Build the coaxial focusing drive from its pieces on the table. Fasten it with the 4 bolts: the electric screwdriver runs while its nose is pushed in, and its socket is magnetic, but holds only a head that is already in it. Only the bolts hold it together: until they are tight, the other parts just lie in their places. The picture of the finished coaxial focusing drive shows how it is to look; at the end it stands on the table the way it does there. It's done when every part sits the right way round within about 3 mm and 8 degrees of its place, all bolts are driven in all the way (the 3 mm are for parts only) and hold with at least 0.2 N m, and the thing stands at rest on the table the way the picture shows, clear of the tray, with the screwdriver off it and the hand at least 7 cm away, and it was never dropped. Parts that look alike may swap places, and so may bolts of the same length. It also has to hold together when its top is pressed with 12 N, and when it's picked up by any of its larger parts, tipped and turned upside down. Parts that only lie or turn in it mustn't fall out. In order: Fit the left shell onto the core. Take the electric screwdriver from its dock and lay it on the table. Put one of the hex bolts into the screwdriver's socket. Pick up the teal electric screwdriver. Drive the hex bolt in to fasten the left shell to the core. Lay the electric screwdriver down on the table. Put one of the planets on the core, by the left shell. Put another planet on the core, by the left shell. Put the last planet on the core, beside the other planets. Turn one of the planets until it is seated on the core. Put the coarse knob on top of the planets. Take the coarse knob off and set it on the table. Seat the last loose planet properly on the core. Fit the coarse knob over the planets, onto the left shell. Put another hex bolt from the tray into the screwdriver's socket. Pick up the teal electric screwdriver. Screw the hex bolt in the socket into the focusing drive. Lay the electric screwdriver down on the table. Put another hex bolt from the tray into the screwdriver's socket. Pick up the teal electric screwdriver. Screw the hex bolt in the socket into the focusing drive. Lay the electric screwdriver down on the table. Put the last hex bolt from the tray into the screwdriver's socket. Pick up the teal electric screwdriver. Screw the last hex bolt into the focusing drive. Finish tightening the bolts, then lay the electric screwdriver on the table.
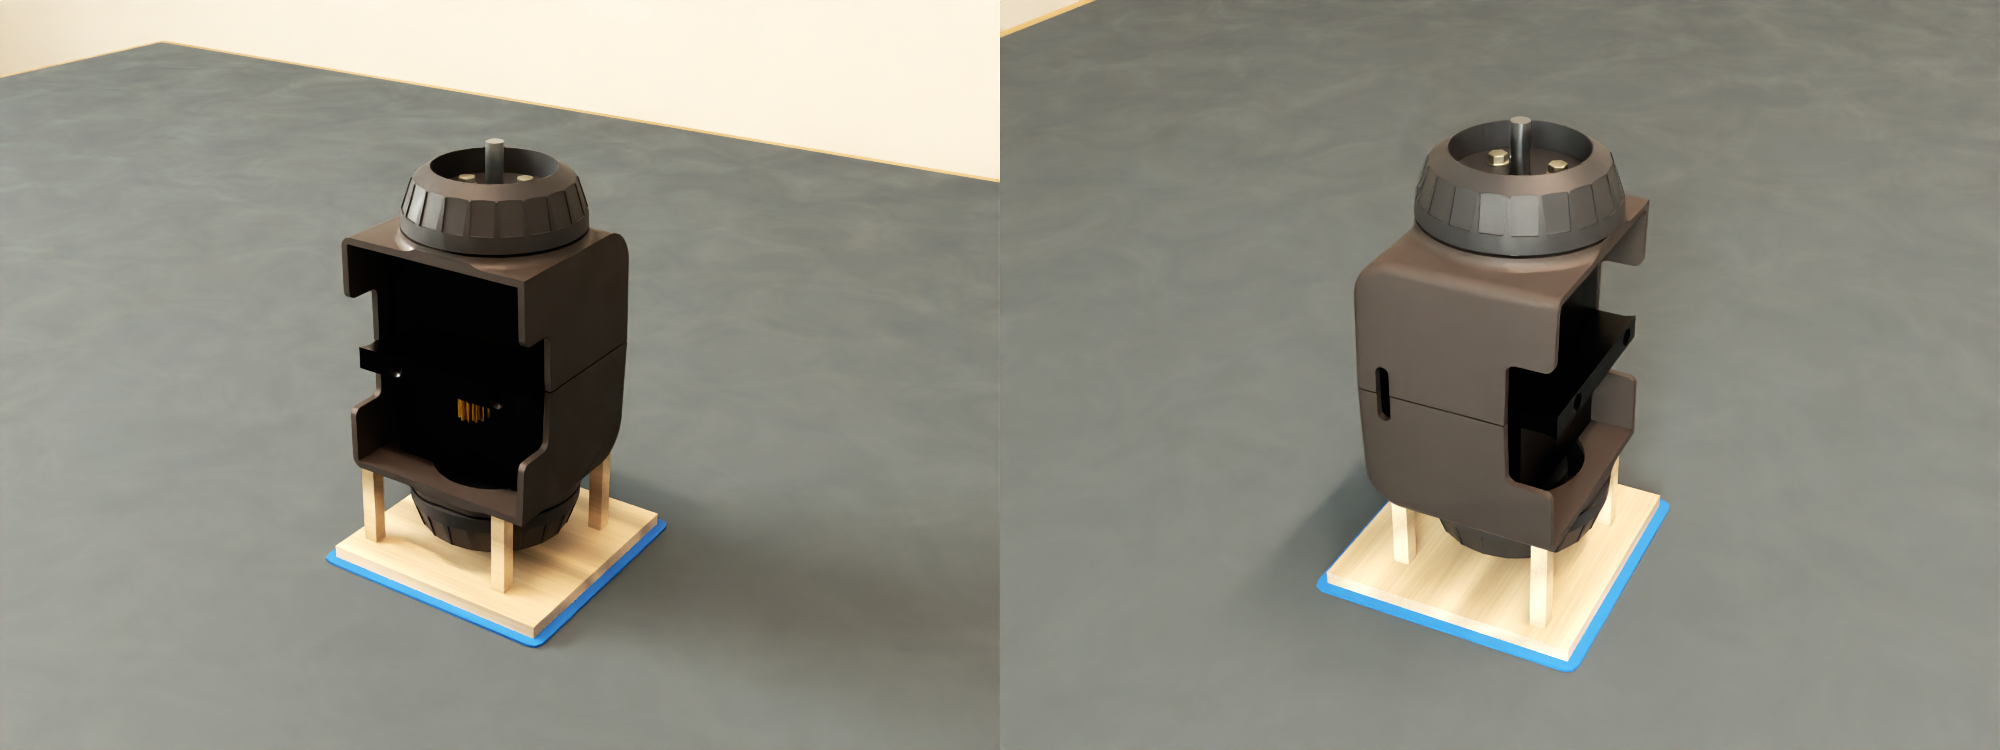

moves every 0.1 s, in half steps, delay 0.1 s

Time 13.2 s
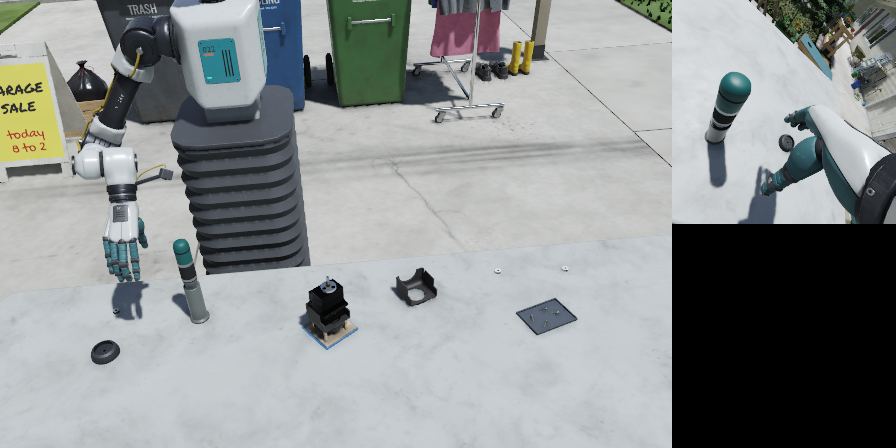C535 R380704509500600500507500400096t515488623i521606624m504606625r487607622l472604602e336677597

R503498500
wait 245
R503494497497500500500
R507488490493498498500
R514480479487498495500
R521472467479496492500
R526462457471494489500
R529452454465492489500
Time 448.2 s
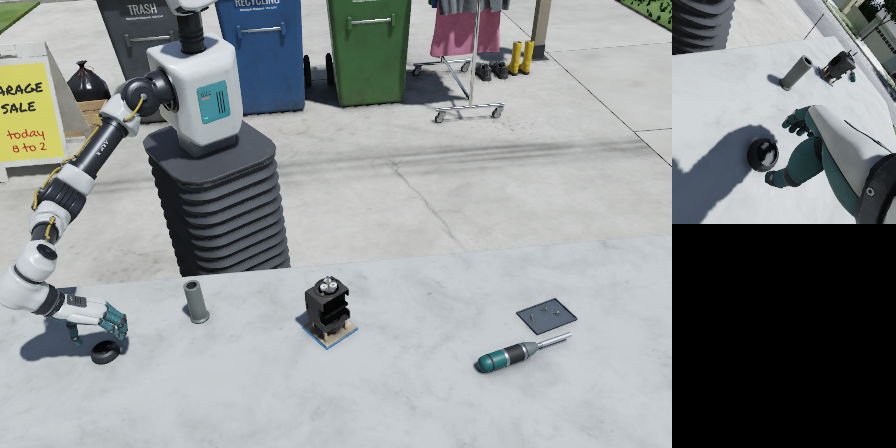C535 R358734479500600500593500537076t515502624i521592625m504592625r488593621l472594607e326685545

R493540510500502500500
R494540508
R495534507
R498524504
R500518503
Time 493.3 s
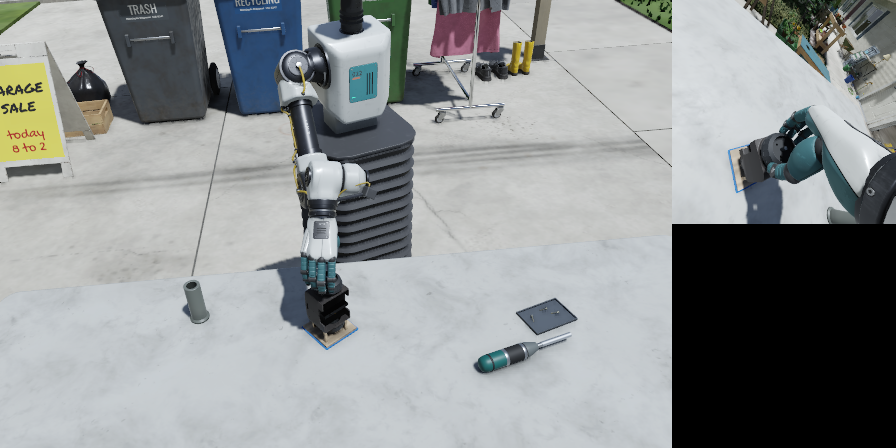C535 R489710492499600498492498400052t517513625i522579625m504581625r488574622l472575609e480707582

R500482506t498495500i500506500m500505500r500509500l500510500
R498474504t499499499i500502500m501500500
R497470506t499503500i499498500m500497500r500501500
R498476504t500503500m500497500
hold
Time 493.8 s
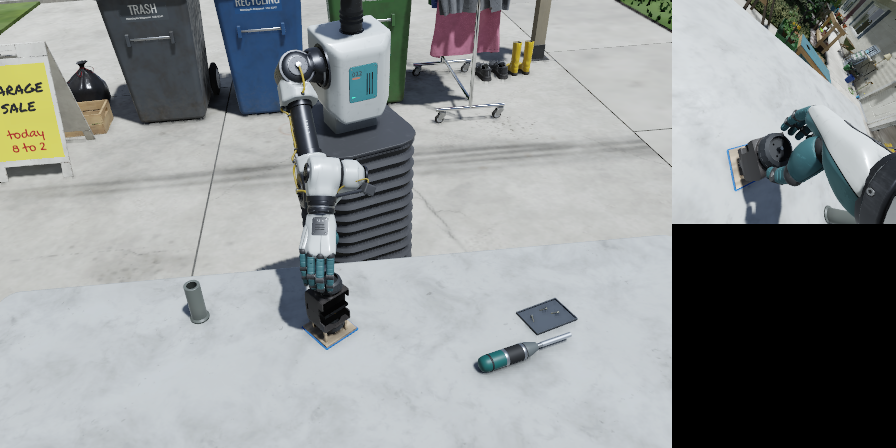C535 R489707492499600498492498400063t515508625i521586626m504586625r488584622l472587610e480706581

Ri500499500
Rt500502500i500497500m500496500r500496500l500497500
Rt500503500i500496500m500495500r500495500l500496500
Rt500503500i500496500m500495500r500495500
Rt500503500i500496500l500497500
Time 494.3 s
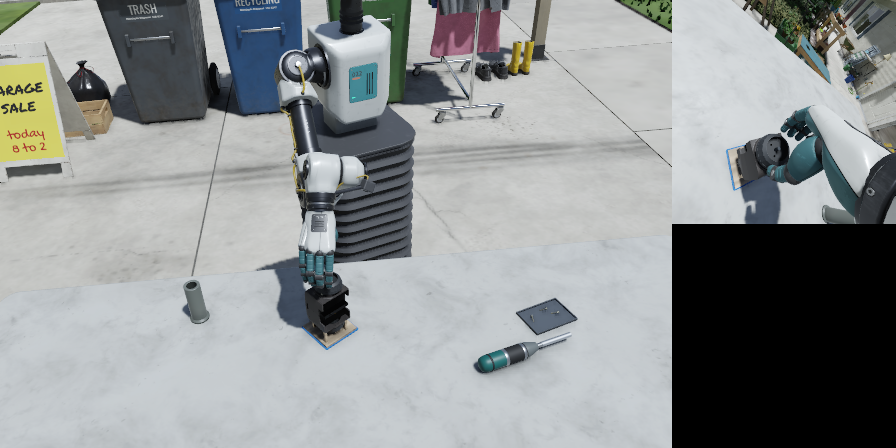C535 R489706492499600498492498400056t515511625i521582626m504581625r488582622l472584610e480705580

Rt500504500
Rt500505500i500497500m500498500
Rt500512498i500494499m500495499r500495500l500495500
R501498501t501521495i500488498m500492498
Rt502529492i500483497m500489498
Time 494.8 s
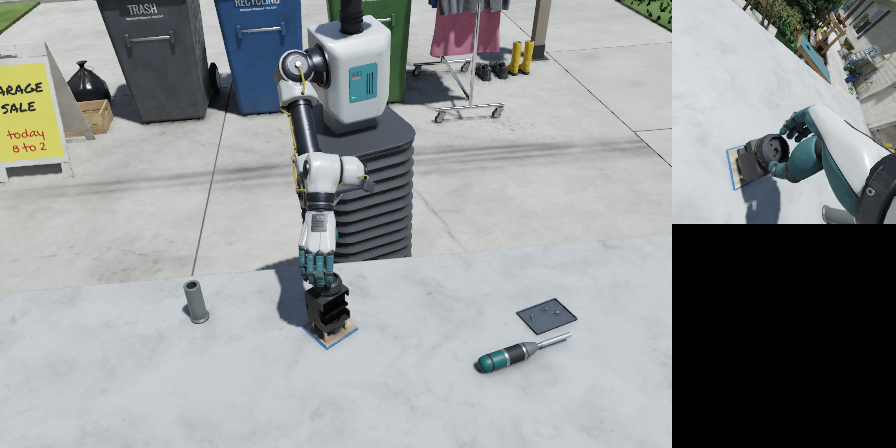C535 R489706492499600498492498400044t515518624i521577625m504577625r488578622l472580610e480705580

Rt499495502i500501501m500500501
Rt499485504
hold
hold
hold
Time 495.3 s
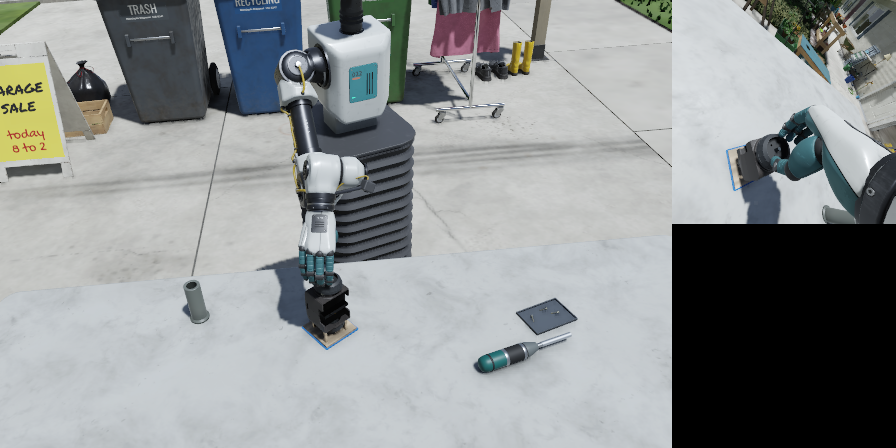C535 R489706492499600498492498400036t515522624i521573625m504573625r488574622l472576610e480705580

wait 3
R501498504
R501500504
R501502501
R501502501
R501502501
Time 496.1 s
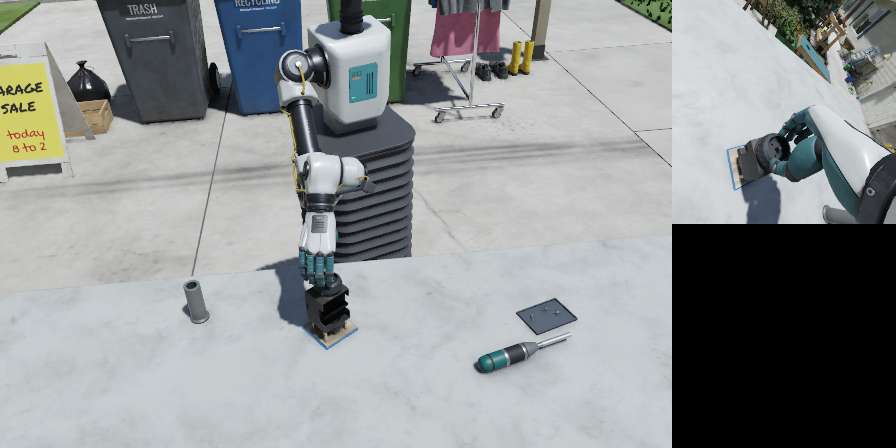C535 R489706492499600498492498400039t515520624i521573626m504574625r488574622l472576610e480706580

R501504504
hold
hold
R501502501501498501500
R501502501501494501500m500498500
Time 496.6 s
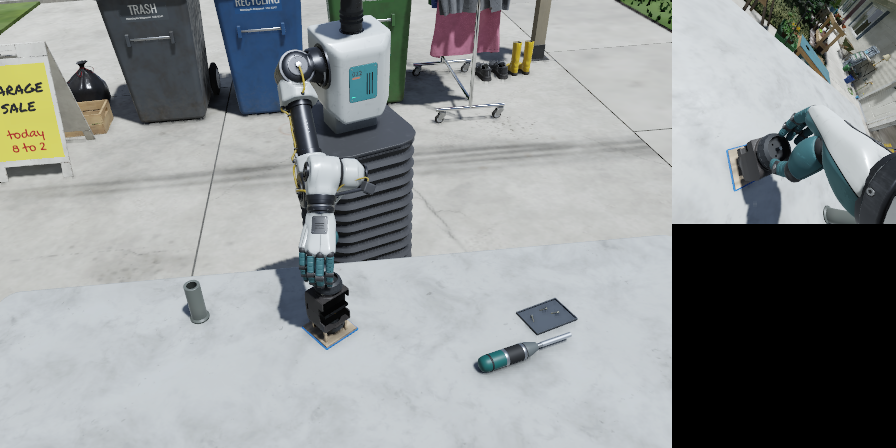C535 R489707492499600498492498400039t515520624i521573626m504575625r488574622l472576610e480706581

R501502504500490500500
R501502504501490499500
R501502504501496499500t499500500
R501502504501506499500
R501502504500516500500m501497500
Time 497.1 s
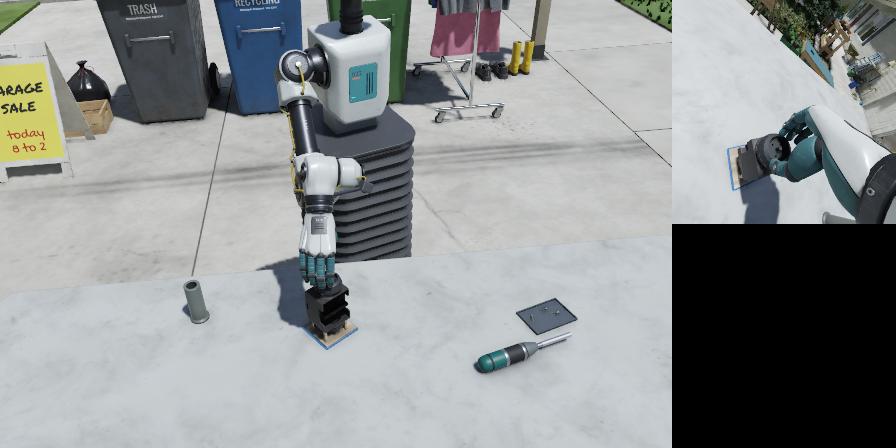C535 R489707492499600498496498400040t515520624i521573626m504575626r488574622l472576610e479706580

R503502503501520501500m501497499
R503502503501516501500
R501504504500504500500m500496499
R501502504500494500500
R500502506501490499500t501501500
